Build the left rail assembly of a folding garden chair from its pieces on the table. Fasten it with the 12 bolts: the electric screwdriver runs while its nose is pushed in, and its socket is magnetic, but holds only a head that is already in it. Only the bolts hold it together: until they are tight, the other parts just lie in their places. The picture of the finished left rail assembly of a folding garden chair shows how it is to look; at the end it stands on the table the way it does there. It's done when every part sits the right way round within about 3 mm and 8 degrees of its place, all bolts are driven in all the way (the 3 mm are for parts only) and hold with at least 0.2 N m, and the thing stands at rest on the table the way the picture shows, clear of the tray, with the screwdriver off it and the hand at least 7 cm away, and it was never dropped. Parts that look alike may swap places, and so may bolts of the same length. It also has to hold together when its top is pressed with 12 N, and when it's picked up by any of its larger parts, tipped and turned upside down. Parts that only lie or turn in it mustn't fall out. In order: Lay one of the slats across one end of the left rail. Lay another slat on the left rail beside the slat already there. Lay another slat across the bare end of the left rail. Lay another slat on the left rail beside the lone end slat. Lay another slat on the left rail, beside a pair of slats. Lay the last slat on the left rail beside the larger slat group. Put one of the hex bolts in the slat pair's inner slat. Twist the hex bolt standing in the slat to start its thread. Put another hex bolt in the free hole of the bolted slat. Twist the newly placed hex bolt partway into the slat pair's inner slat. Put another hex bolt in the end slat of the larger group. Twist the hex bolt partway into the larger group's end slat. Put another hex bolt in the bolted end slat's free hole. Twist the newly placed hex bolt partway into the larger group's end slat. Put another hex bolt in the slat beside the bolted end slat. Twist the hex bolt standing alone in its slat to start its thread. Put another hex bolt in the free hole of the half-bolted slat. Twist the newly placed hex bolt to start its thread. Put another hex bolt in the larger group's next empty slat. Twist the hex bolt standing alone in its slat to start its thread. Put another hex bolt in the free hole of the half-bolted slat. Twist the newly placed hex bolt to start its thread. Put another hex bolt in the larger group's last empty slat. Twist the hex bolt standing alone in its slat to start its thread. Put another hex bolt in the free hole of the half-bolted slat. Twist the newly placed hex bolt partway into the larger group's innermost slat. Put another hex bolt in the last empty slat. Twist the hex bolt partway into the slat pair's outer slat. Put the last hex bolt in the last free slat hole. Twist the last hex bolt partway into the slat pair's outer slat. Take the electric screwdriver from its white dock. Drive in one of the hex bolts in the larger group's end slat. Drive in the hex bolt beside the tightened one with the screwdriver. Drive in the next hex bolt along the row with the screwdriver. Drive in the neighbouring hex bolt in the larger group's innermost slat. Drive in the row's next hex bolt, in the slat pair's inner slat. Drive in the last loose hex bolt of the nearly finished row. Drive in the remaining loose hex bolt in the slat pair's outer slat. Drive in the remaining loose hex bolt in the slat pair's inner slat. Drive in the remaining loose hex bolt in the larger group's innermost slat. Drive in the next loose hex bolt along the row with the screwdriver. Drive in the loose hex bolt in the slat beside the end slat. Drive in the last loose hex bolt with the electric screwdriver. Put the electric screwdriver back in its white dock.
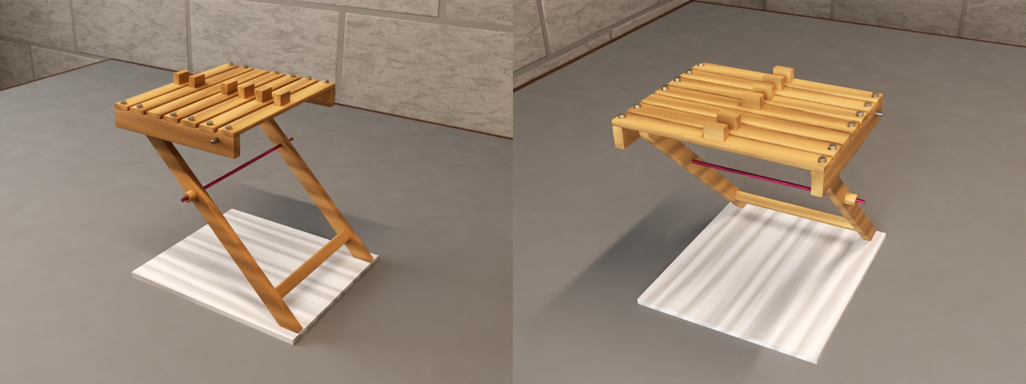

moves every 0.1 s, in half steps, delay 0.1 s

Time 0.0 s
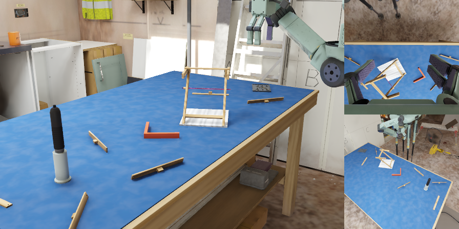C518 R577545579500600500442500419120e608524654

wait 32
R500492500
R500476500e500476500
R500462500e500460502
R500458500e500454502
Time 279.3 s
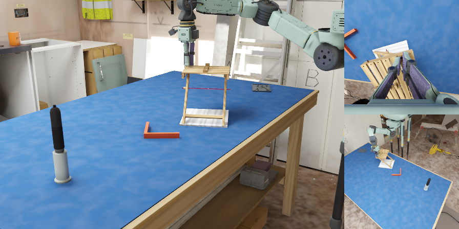C518 R517576660502600498543501590005e603527683

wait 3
R500504500500500500514
R500504500500500500506
hold
hold
R500500500500494500500
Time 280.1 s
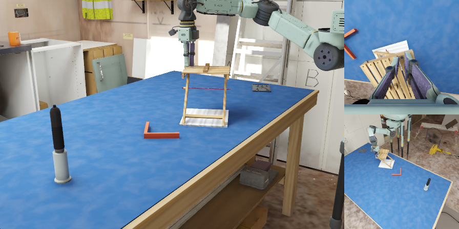C518 R517576660502600498543501590012e603527683

R502498500500482500500
R500498502500466500500
R500498502500446500500
R500500504500434500500
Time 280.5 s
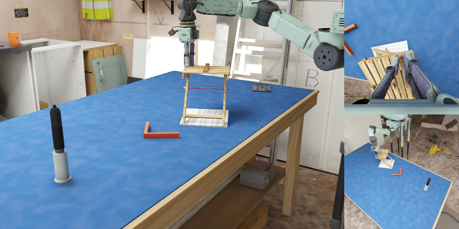C518 R517576660502600498531501595012e603527683

R500502504500430500500
R500500504500428500500
R498500504500428500500
R498500504500430500500
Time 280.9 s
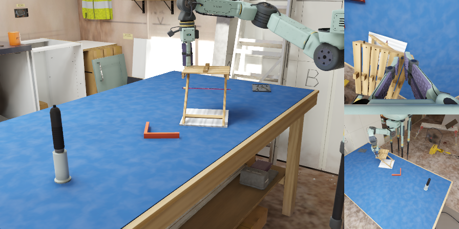C518 R517576661503600499475501597012e601530684

R498500502500430500500
R498500502500428500500
R498500502500430500500
R496500504500432500500
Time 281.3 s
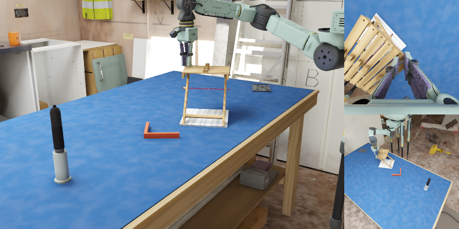C518 R517576662503600500435502576012e601532684

R496500502500428500500
R496502502500428500500
R498500500500428500500
R498500500500430500500
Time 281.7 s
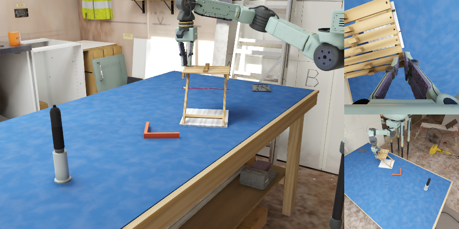C518 R516576662502600501406502534012e600534685

R496500500500430500500
R496502500500436500500
R498500498500456500500
R500500498500476502488
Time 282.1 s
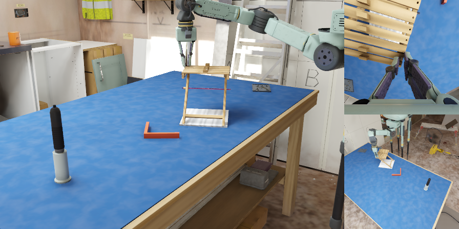C518 R515576662501600502402502481012e599536685

R500500500500490502500
hold
hold
hold
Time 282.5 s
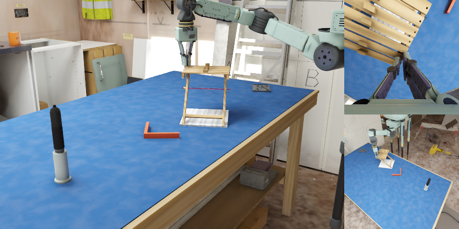C518 R515576662500600502403501474007e599536685

hold
R498504502
hold
R500506500
hold
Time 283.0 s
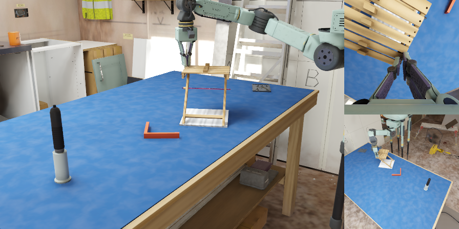C518 R515576662500600502403501474006e599536685

R500504502502514500500
R502504502500548498500
R502504502500576498500
R504504502500588500500
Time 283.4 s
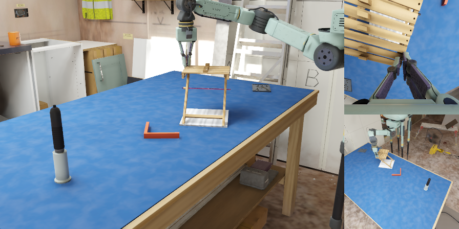C518 R516576662502600502400501504006e599535685

R504504500502590500500
R504504500500590500500
R504506500500590498500
R506506498500592500500
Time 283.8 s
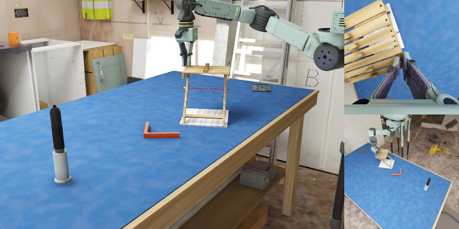C518 R516576662502600501423501564006e600533685

R506504498502588498500
R504506498500590498500
R504506496500588498500
R504506496500590500500
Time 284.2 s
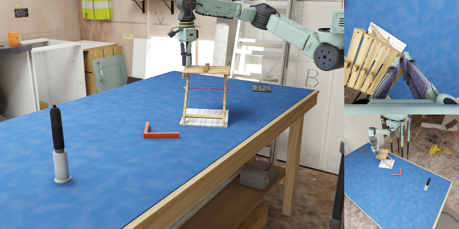C518 R517576661502600500469501595006e601531684

R502506494500588498500
R502506494498590498500
R502506494500576498500
R502506496500542498500
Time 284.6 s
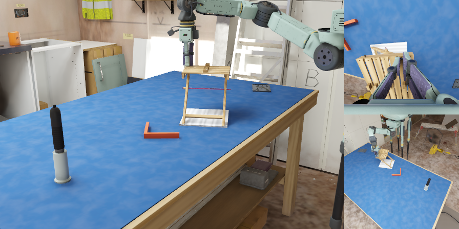C518 R517576661501600498532501595006e602528684

hold
R502506496498504498500
hold
hold
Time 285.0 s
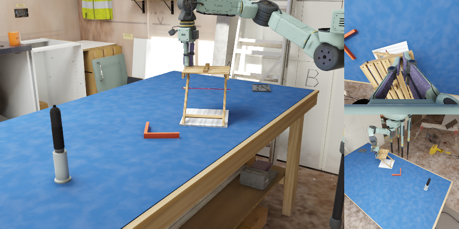C518 R517576661501600498543501590006e603527684

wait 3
R502506496500498498514
R502504496500498498506
hold
hold
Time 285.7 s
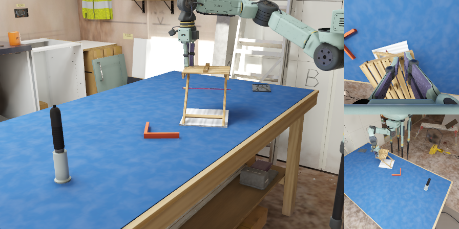C518 R517577660502600498543501590012e603527683

R500500500498496500500
R500498502498482500500
R500496504500466498500
R500496504500448498500
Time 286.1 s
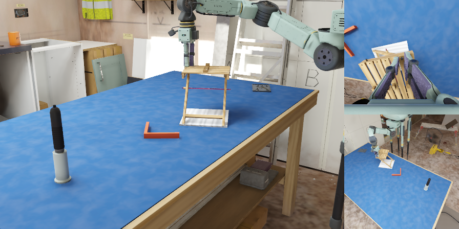C518 R517576661502600498535501594012e603528684

R500500502500434500500
R500502504500430500500
R500500504500430500500
R498500504500430500500
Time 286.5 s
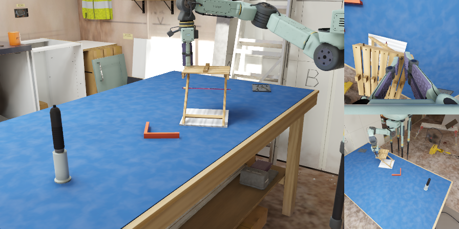C518 R517576661504600499488501599012e601530684

R498500502500430500500
R498500502500428500500
R498500504500430500500
R498500504500428500500
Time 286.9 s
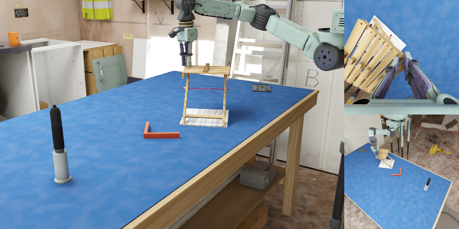C518 R517576662503600501435501576012e600533684

R498500502500430500500
R496500500500430500500
R496500502500430500500
R496500500500430500500
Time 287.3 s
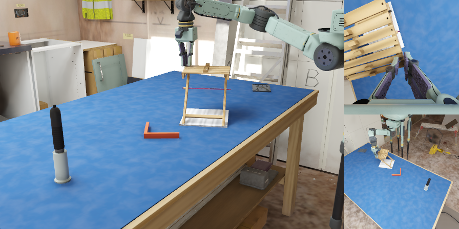C518 R516576662502600502406502535012e599534684

R498500500500428500500
R498500500500430500500
R496502500500438500500
R496502500500456500500
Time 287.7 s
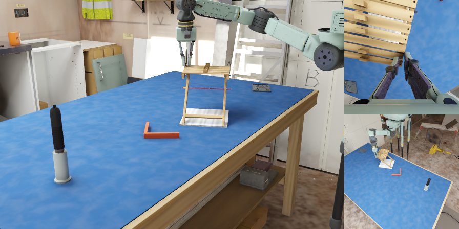C518 R515576662501600503401502485012e599536685

R498500500500476500488
hold
hold
hold
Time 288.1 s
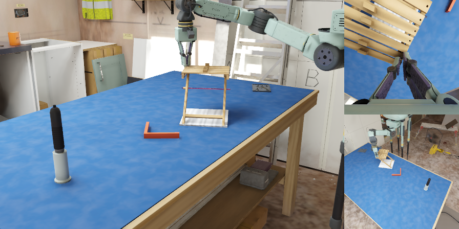C518 R515576662501600503403502474006e599536685

hold
R500502500
R500504500
R500506500
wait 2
R500506500500514500500
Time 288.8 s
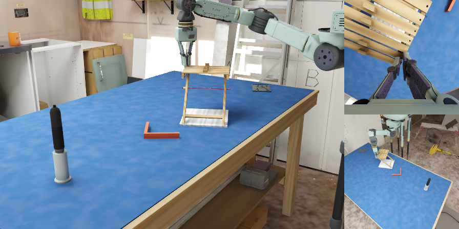C518 R515576662501600503403501475006e599536685

R502504500500546500500
R504504500500576500500
R504504500500588500500
R504506498500592498500
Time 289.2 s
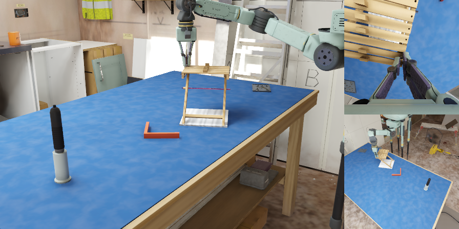C518 R516576662501600502401501512006e600535685

R504506498500590498500
R504506498500590498500
R504506498500592500500
R504506498500592498500
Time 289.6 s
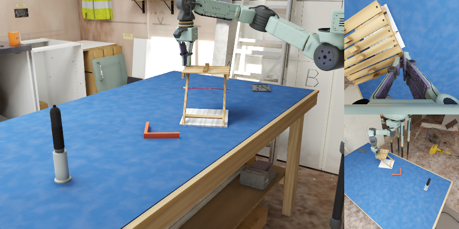C518 R516576662503600501427501569005e600533684

R502506496500590498500
R502506496500590498500
R502506496500590500500
R502506496500592500500
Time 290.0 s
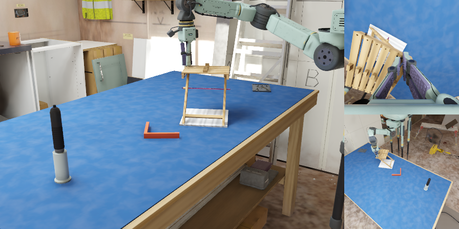C518 R517576661503600499484501599005e601530684

R500506496500592498500
R500504496500578498500
R500500498500542498500
R502498500
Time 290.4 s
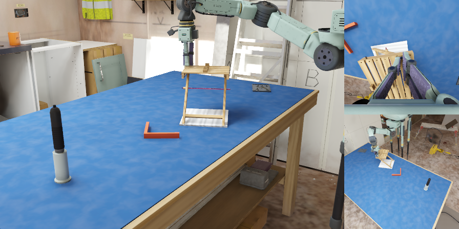C518 R517576660502600498540501592005e602528683

R502498500500502500500
hold
hold
hold
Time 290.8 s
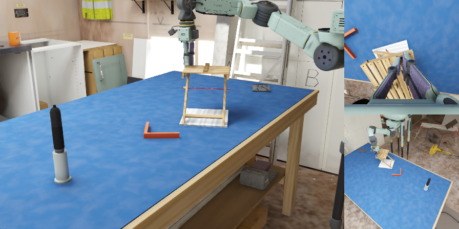C518 R517576660502600498542501591005e602528683

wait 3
R500500500
hold
R500502500
R502502500
R502502500500500500514
R502502500500500498506
hold
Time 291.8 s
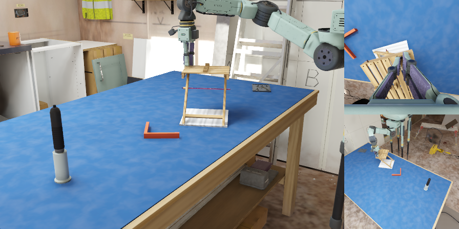C518 R517576660502600498542501591012e602528683

R500500500
hold
hold
hold
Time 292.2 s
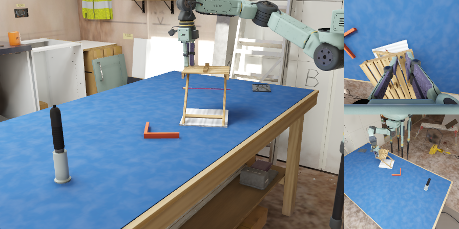C518 R517576660503600498542501591012e602528683

hold
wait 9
R500500500500500500488
hold
hold
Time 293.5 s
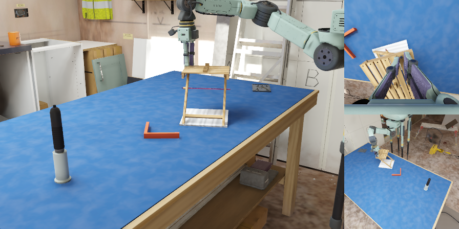C518 R517576660503600498542501591006e602528683

hold
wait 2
R500500500
R500498500
R500496500
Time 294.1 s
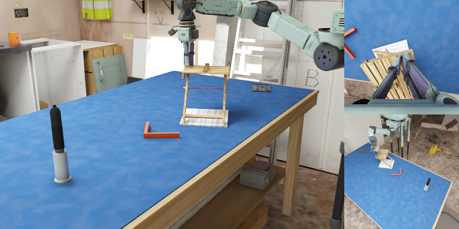C518 R517576660503600498542501591005e602528683

hold
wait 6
R498500500
R498502498
R500502498
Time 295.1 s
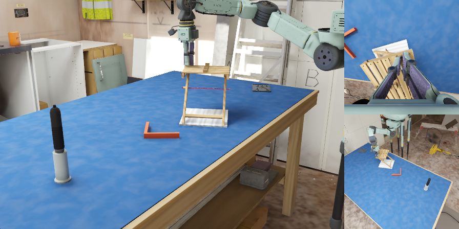C518 R517576660503600498542501591005e602528683

R502502498500500500514
R502500500500500500506
hold
hold
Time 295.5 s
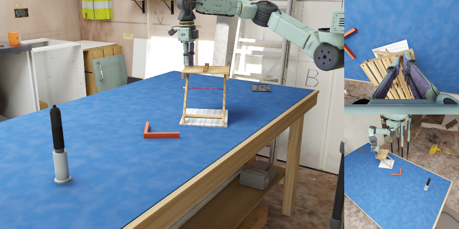C518 R517576660503600498542501591012e602528683

hold
hold
hold
hold
